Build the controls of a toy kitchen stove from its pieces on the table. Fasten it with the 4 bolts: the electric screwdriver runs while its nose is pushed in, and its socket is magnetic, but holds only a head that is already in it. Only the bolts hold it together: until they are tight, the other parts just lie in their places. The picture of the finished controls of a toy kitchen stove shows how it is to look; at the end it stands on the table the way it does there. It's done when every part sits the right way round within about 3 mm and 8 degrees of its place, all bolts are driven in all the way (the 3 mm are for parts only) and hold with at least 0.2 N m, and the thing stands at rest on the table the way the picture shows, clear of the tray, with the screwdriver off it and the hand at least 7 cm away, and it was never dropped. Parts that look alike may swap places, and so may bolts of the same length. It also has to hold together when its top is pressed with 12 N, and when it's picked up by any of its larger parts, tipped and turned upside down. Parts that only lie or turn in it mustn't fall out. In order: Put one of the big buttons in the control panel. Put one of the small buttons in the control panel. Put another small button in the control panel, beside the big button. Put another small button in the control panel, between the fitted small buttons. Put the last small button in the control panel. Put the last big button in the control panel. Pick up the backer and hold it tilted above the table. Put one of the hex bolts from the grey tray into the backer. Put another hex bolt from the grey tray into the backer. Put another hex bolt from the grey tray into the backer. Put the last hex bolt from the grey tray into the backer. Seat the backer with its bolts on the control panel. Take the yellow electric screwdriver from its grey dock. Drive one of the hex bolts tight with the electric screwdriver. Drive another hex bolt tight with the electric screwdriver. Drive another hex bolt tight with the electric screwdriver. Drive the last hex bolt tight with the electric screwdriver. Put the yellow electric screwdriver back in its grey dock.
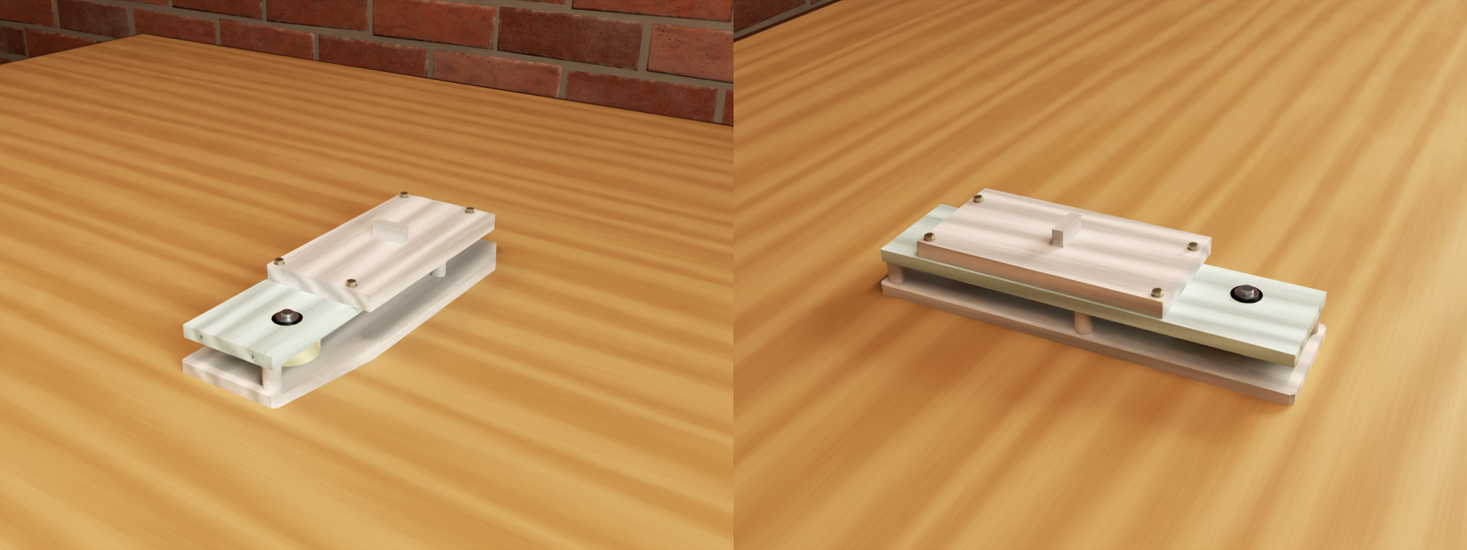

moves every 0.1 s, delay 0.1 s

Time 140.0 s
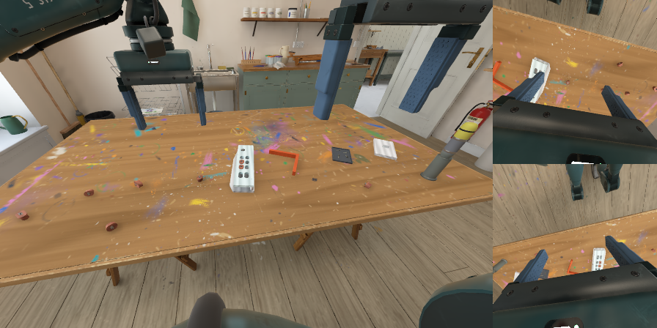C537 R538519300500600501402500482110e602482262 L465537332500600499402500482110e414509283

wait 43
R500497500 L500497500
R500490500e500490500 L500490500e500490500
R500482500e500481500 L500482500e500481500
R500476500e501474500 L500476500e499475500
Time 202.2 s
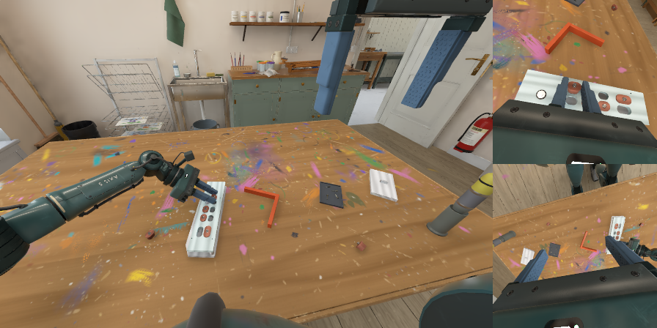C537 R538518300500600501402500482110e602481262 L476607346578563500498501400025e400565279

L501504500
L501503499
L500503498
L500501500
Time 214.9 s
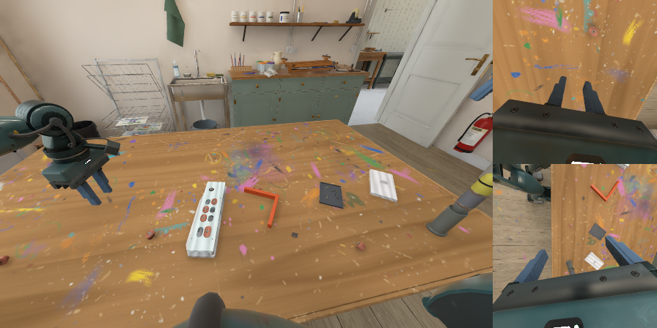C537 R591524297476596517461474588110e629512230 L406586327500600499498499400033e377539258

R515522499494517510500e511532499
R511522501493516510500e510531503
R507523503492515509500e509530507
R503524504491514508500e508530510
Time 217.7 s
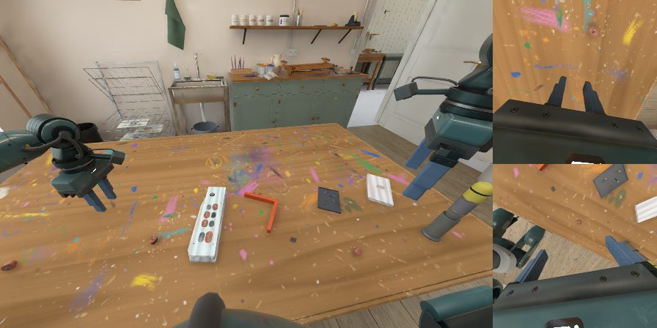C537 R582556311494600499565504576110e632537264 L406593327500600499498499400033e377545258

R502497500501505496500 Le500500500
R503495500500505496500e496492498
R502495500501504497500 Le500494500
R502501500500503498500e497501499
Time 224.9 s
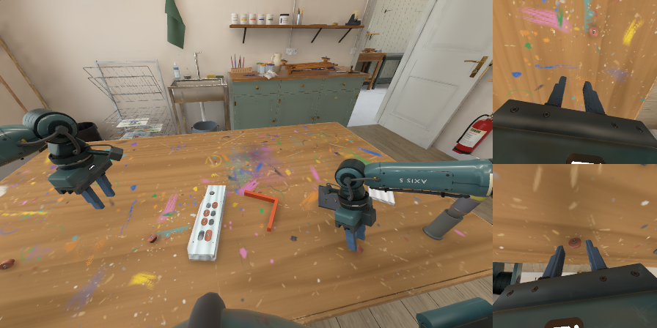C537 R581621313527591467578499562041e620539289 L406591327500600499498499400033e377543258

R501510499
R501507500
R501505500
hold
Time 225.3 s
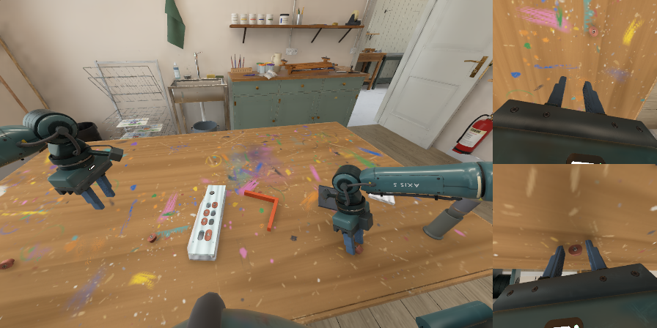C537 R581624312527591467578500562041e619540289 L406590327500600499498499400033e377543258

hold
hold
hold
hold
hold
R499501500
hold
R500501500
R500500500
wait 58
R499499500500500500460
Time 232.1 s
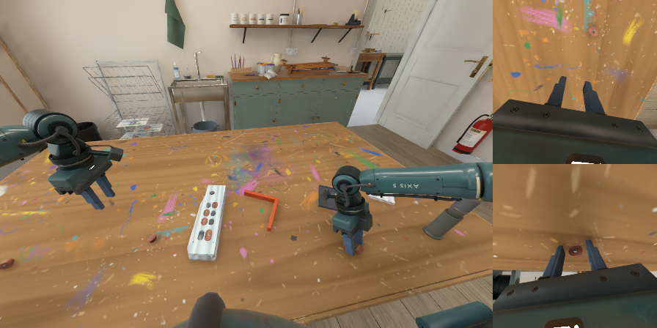C537 R581624312527591467578500563041e619540289 L406590327500600499498499400033e377543258

hold
hold
hold
R500499500
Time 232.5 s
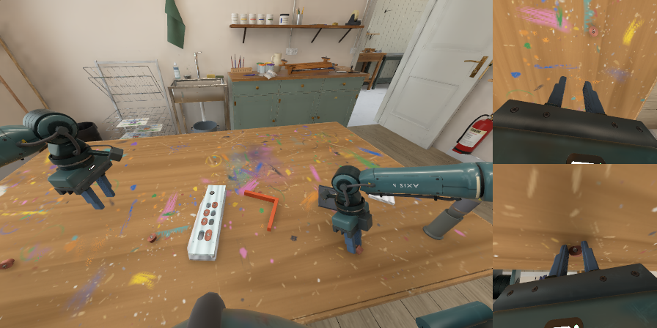C537 R581624312527591467578500563025e619540289 L406590327500600499498499400033e377543258

R500493500
R500485500
R499476499
R497469500
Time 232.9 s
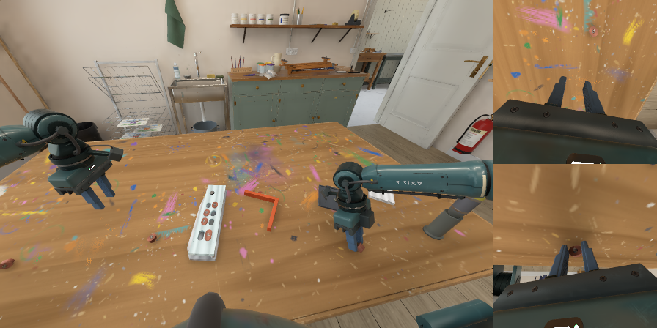C537 R581618312527591467578500563025e620539287 L406590327500600499498499400033e377543258

R488467502500498503500
R478468504501496507500
R465471507502493511500
R455476508502491514500
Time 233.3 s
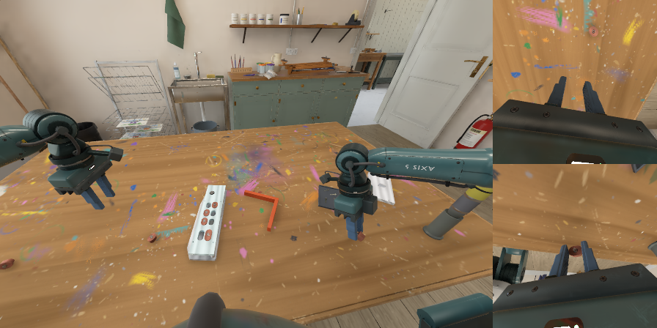C537 R572605314520593470574505567025e620535288 L406590327500600499498499400033e377543258

R448483509503490516500e486490516
R445488509503490517500
R445490510504489517500
R446491511505489517500
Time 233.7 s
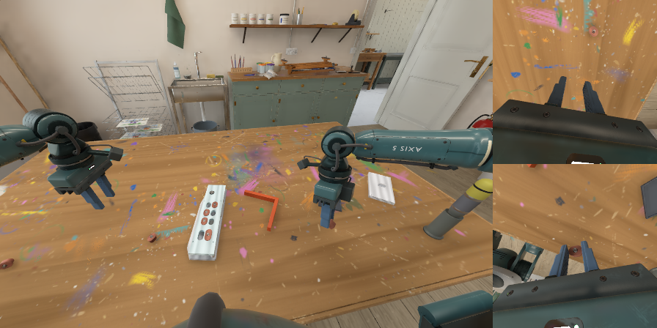C537 R550599318502597476560518578025e613532295 L406590327500600499498499400033e377543258

R446492511506489517500
R446493511507489517500e482499516
R445494510507489517500
R444494510508490517500
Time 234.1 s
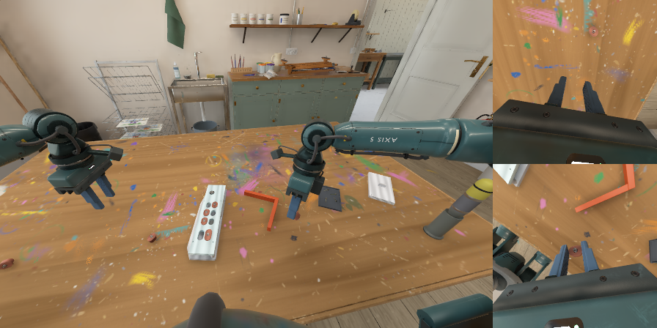C537 R527595322483597484542522588025e605532302 L406590327500600499498499400033e377543258

R443495509508490516500
R443496510509490516500e475503517
R442499511510489515500
R442500511511490515500
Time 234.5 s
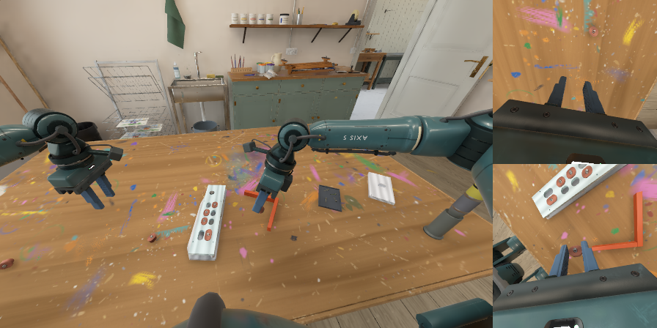C537 R507594325466593490526519595025e598533307 L406590327500600499498499400033e377543258

R446503510511491515500
R451504509510492514500
R455507507510492512500
R459511506509493510500
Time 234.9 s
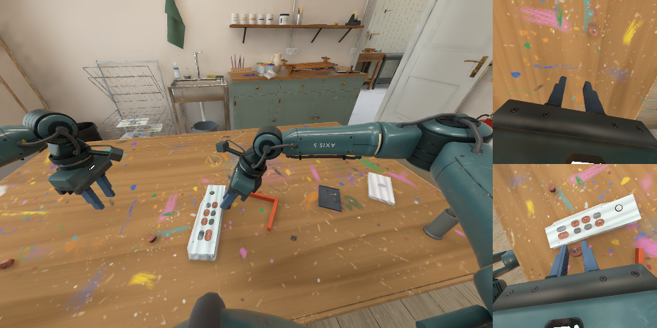C537 R482595329447585498508507599025e584539315 L406590327500600499498499400033e377543258

R468516503507495508500
R478521501505497506500e486512504
R489523500
R497523500
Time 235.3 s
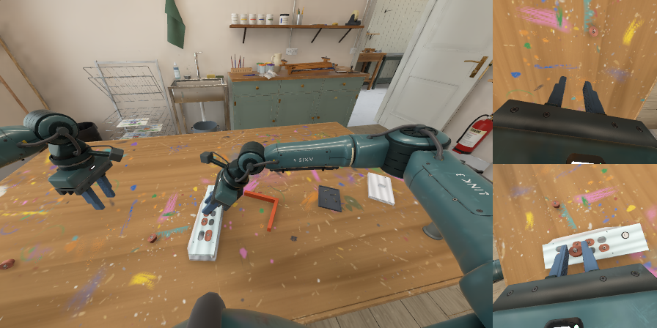C537 R472604330440580501502500600025e577545317 L406591327500600499498499400033e377543258

R501520500
R502515501
R501510501
R501507501
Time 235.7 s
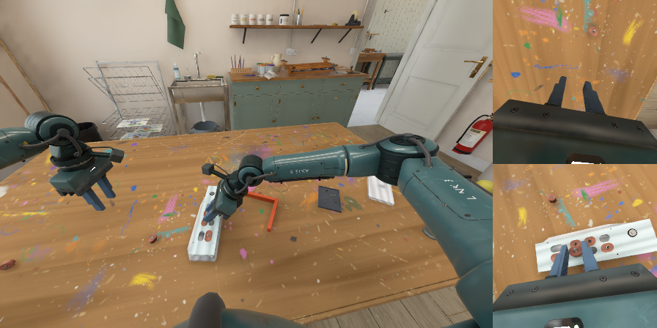C537 R472611330441580501502500600025e577549316 L406592327500600499498499400033e377543258

hold
hold
R500500500
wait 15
R500502500
R500504499500499500500
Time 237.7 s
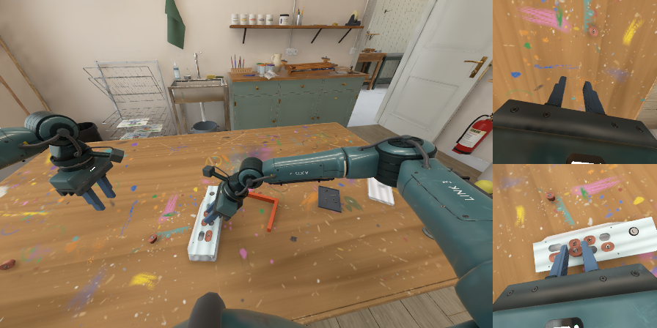C537 R473612330441580501502500600025e577549316 L406591327500600499498499400033e377543258

R500505499
R500505500500499499500
R500505501
R500505500
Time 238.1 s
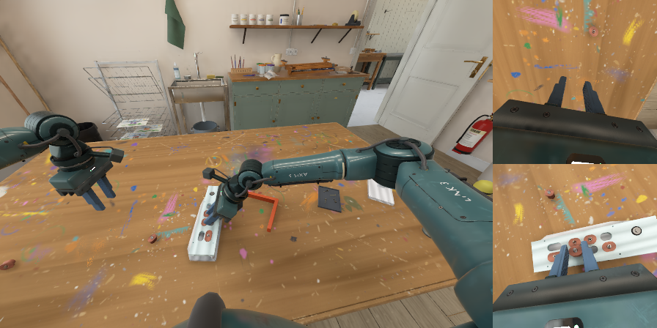C537 R473614330441581500501500600025e576550316 L406591327500600499498499400033e377543258

R500504499
hold
R500501501
R500501500
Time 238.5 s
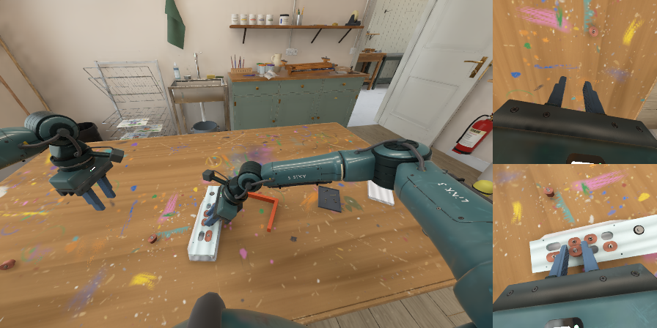C537 R472615330441581500501500600025e576551316 L406591327500600499498499400033e377543258

R499501498500500501500
R499501499500500504500
R500501502500500507500
R501500501500500510500
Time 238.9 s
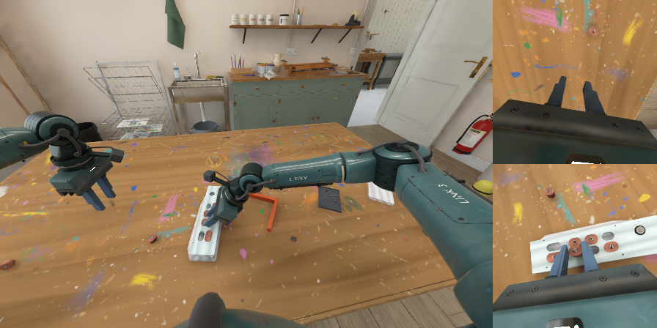C537 R472615329439579500501500600025e577552316 L406591327500600499498499400033e377543258

R501500499500500511500
R501500499500500512500
R501500501500500512500
R501500500500500512500
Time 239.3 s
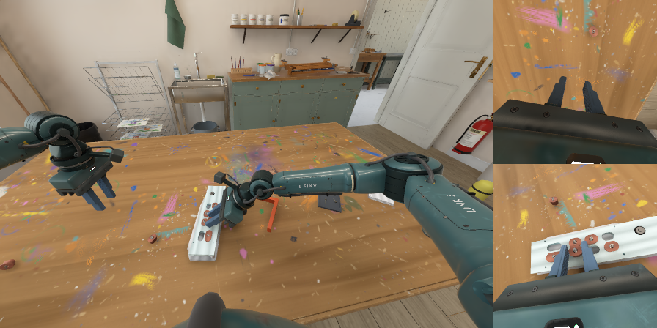C537 R473615329425566500501501600025e584559312 L406591327500600499498499400033e377543258

R501500500500500510500
R501502500500500507500
R501504500
R500504500
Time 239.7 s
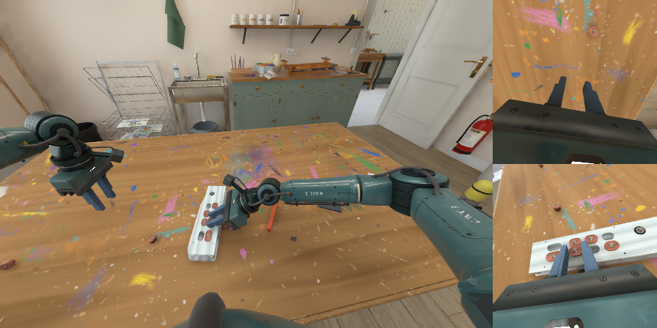C537 R473616329419558500501501600025e588564310 L406591327500600499498499400033e377543258

R500502500
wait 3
R500501500500500500515
R500501500500500500508
hold
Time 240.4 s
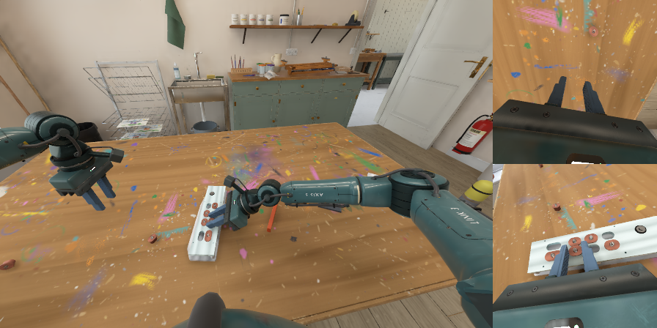C537 R473617329419558500501501600025e588564310 L406591327500600499498499400033e377543258

hold
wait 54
R500500500 L499500500500500500517
R503496500 L494501498500502500500
R507490500 L487502496500505500500
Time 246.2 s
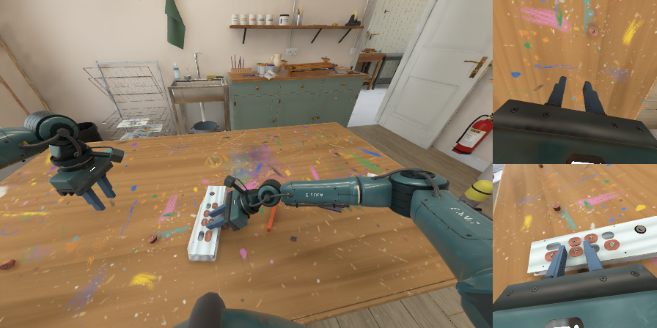C537 R473617329419558500501501600033e588564310 L406591327500600499498499400038e377543257

R512481500500500499500 L477504491500510500500
R516475499500500498500 L467505487500514500500
R522471497500500495500 L458507484500518500500
R528470494500500490500 L452509483500520500500
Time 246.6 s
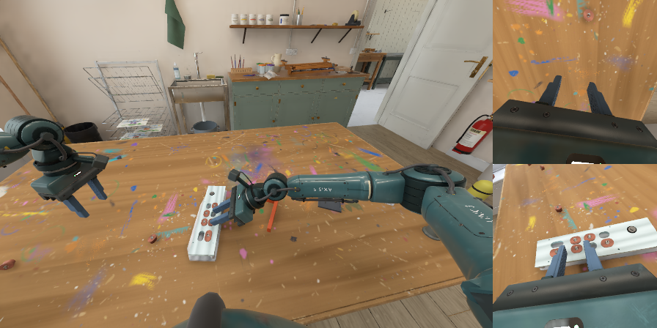C537 R479608329420560500501501600033e594557308 L395593323500600500482500402050e373544250

R532469491500500486500e519463495 L449508482500521500500
R534470489500500484500 L451506482500521500500
R537469488500499483500 L452507481500522500500
R539468489500499482500 L452508481500522501500
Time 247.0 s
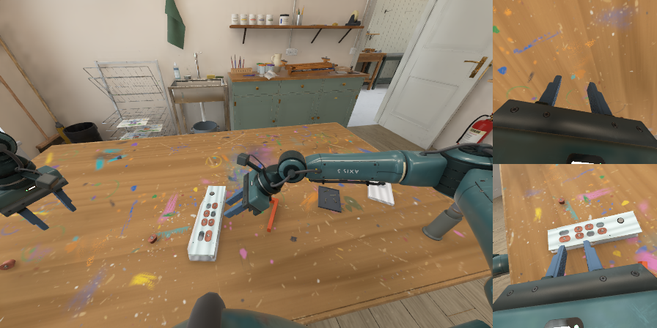C537 R491597326431572501501500600033e600546306 L377596316501600500457500410050e370544241

R540467488500500481500 L452508481500521501500
R540466486499500480500 L453508482500521500500
R539467485499500480500 L456509483500520500500
R539467486500500480500e505471490 L459510485500518501500
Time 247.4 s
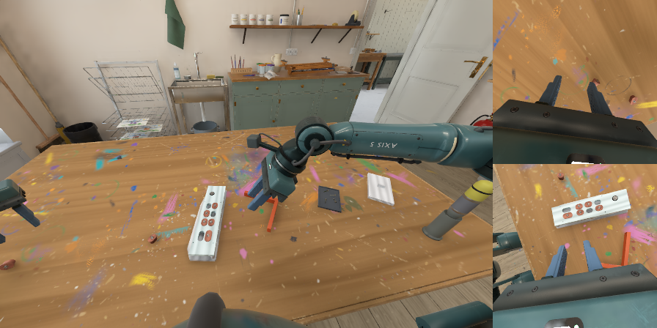C537 R509582320455589501501500600033e607532301 L355600307501600500429501430050e369545233

R539467487500499481500 L465510488500515501500e499499497
R539468488499499481500 L472510490500512500500
R535470489499500482500 L482510494500508500500
R530474491499500484500 L491513495
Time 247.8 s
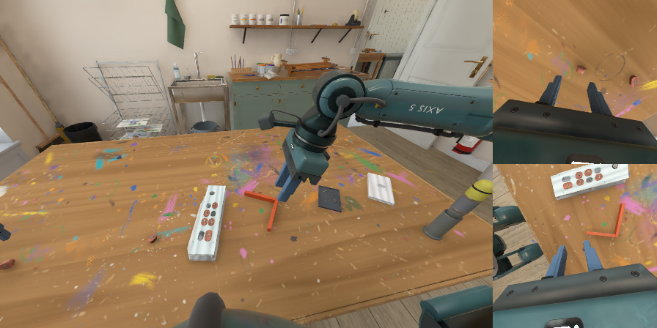C537 R525568315480598501501499600033e609522297 L342603302501600500416501445050e369545233

R524479494499500487500 L497512498500502501500
R520484496500500490500 L499510499
R515490497500500493500 L500507499
R510494498500500495500
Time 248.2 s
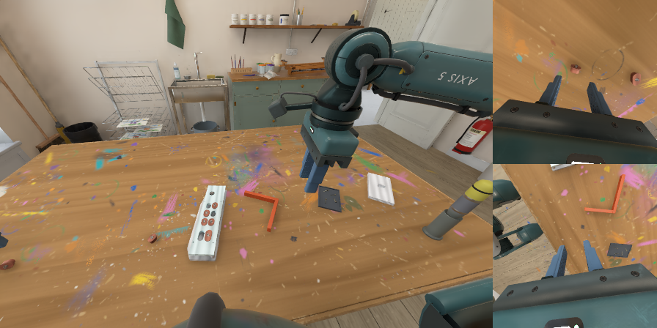C537 R535560312497600501502499600033e609518295 L341608301501600500415500447050e369546232

R505497499
hold
hold
R500500500
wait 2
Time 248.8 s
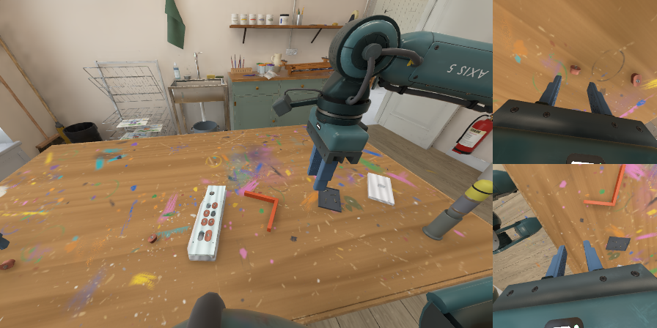C537 R537558312500600501502499600033e609517295 L340609301501600500415500447050e369546232

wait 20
L500500500500500500490
L500502500502500501500
L501505499505500503500
L501508497509501505500
L502511495513502507500
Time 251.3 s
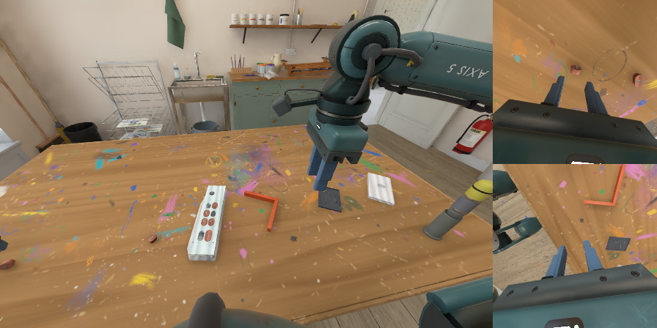C537 R537558312500600501502499600033e609517295 L341610301496600507415501448040e368546227

L502512494515502508500
L503512493515502508500
L503513494514502508500
L503515496512502507500
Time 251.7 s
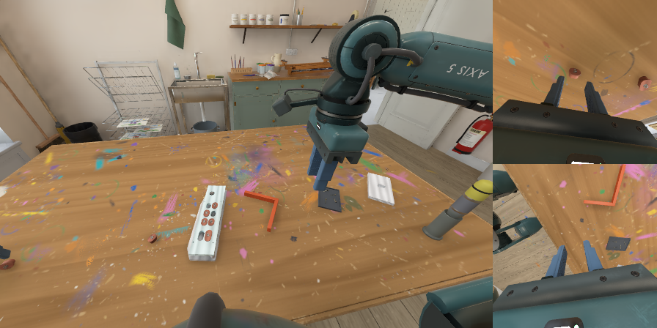C537 R537558312500600501502499600033e609517295 L342615298486596525413501450040e368544216

L502516498509502505500
L502517499506501503500
L500515500
L499513501501500501500
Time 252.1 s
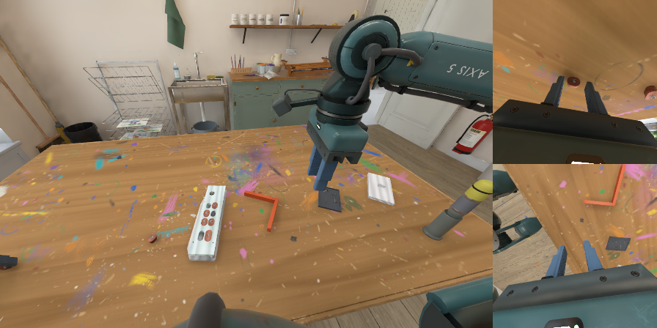C537 R537558312500600501502499600033e609517295 L342622297480591536412500452040e368544210

L499509502
L500506501
hold
L499504501
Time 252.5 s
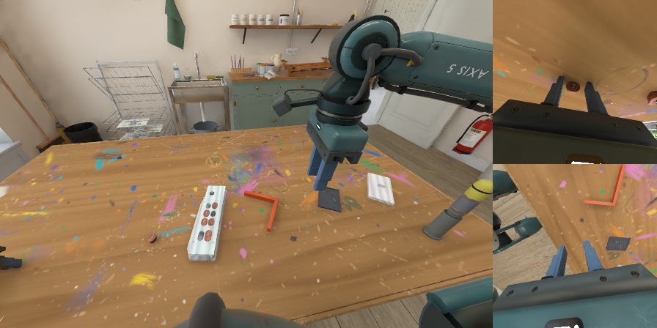C537 R537558312500600501502499600033e609517295 L342624298480591537413500452040e368544212

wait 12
L500502502
L501501502
L501502502
L500503502
hold
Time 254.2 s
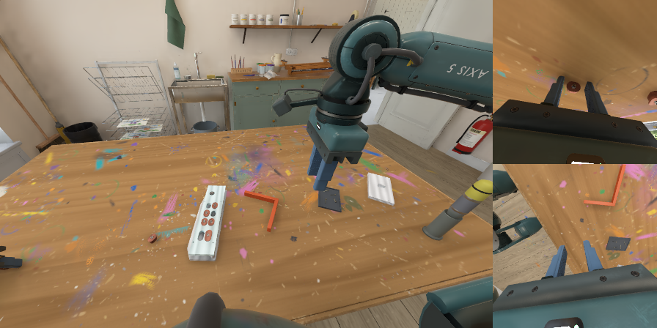C537 R537558312500600501502499600033e609517295 L342624298480591537413500452040e368544212

L500504502
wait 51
L500503502
L500501502
L499501502500500500460
L499500502
hold
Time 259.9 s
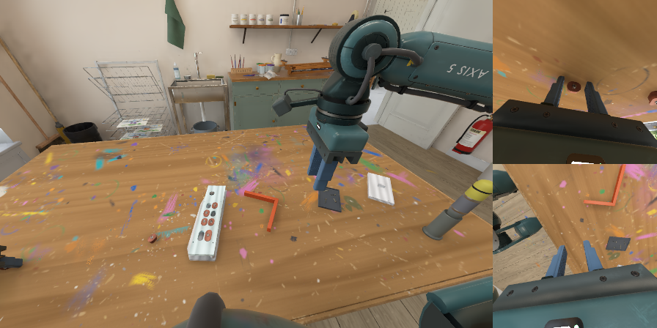C537 R537558312500600501502499600033e609517295 L342624298480591536413500452033e368544212

hold
hold
hold
L500497500
L500490500
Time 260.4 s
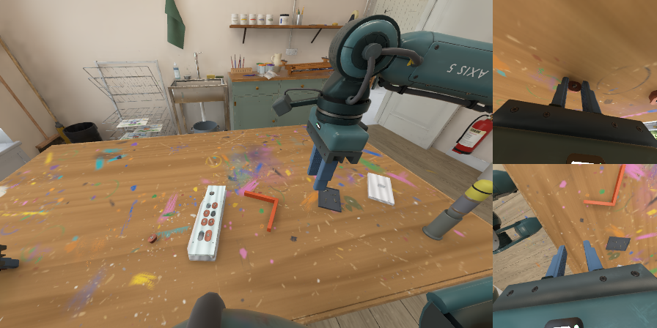C537 R537558312500600501502499600033e609517295 L342624298480591536413500452025e368544212

L500482500
L501474501
L506470504500499498500
L516468507499498496500
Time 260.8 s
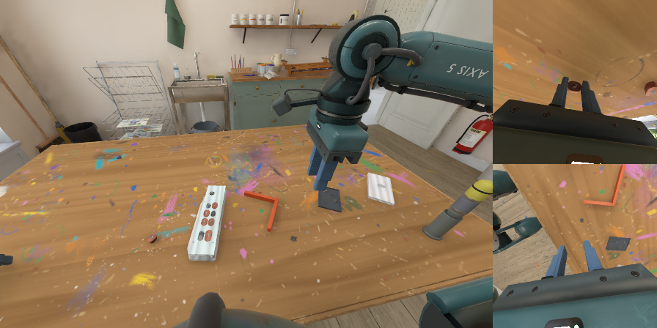C537 R537558312500600501502499600033e609517295 L343616299480591537413500452025e368543209

L528470509499495493500
L540473511498493490500
L548479513497492488500
L552484515496491487500
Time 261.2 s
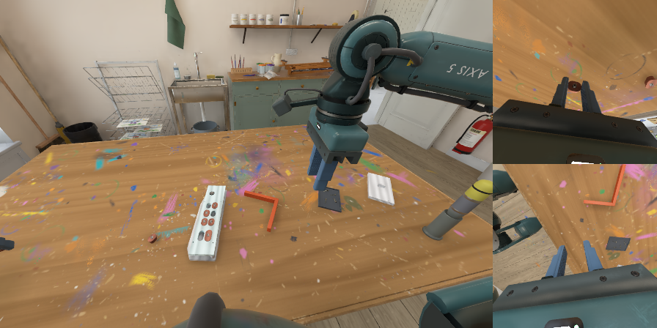C537 R537558312500600501502499600033e609517295 L356604303488593534417509445025e368543211

L553489516496490487500
L551491515496490487500
L551491515496491487500e500501525
L550492514495490487500
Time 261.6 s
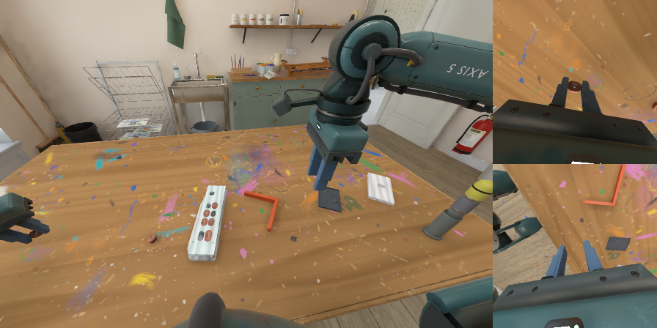C537 R537558312500600501502499600033e609517295 L377599309501596527428519433025e368544221

L550494513495490487500
L551497512495490487500
L552496512494490488500e504502529
L553497513493490488500
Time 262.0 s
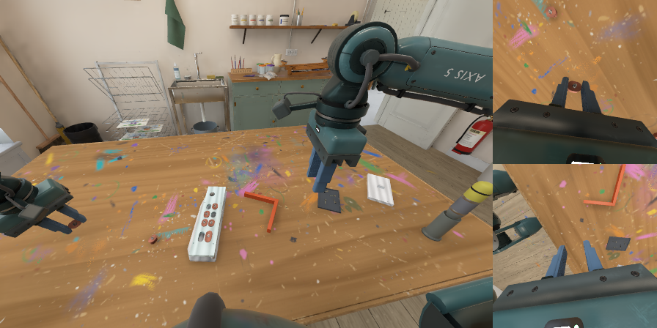C537 R537560312500600501502499600033e609518295 L398598315515597521443526422025e369547233

L553497514493490488500
R500500500 L553498514493490488500
L553498514493490488500e511503534
L554497514492490489500
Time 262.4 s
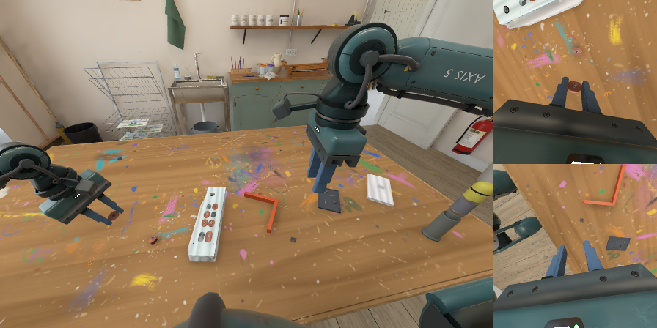C537 R537560312500600501502499600033e609518295 L420596321528595514460525412025e373549247

L553497515492491489500
L553498516492491489500
L552501515491490489500
L552501514491490489500
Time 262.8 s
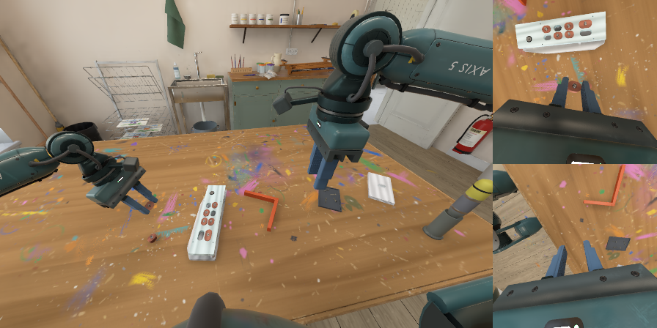C537 R537558312500600501502499600033e609517295 L442594327541591507476519405025e380549262

L551501513491491490500
L547503512492492491500
L543506511492493492500
L538509509493494492500e520508519
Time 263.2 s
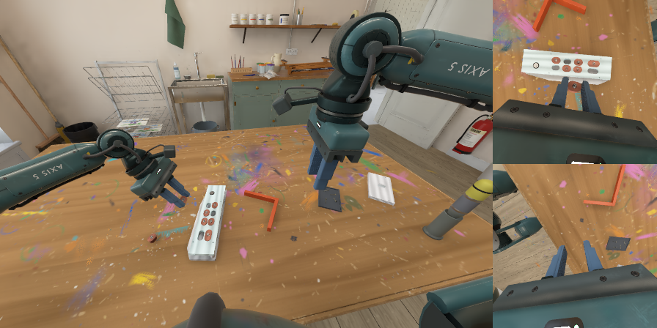C537 R537558312500600501502499600033e609517295 L460595332551586502488509401025e387552271

L533512508494494494500
L525516506495496495500
L516520504496497497500
L507521503
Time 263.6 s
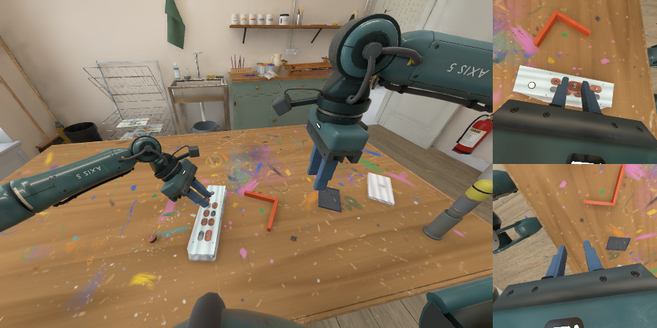C537 R537558312500600501502499600033e609517295 L475601336560580498497499400025e396558278

L502520502
L500516502
L500512501
L499508501
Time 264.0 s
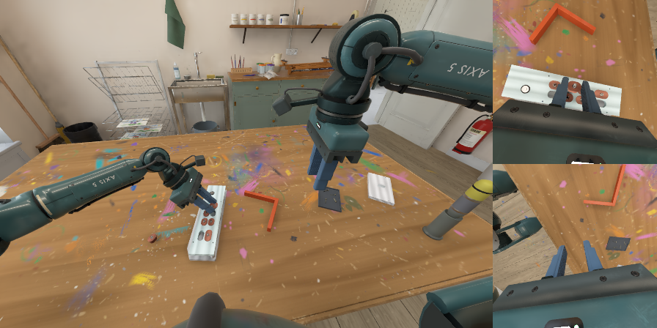C537 R537558312500600501502499600033e609517295 L476609337560580498498499400025e397561278

L499505501
hold
L500501500
hold
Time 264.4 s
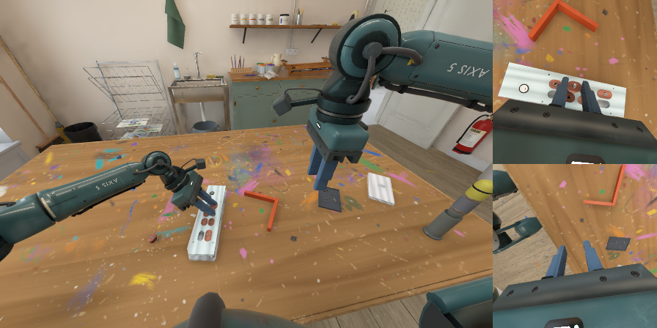C537 R537558312500600501502499600033e609517295 L476611337560580498498499400025e398562278

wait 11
L500502500
L500504501501500499500
L500505502
L500505502501500499500
L500505502
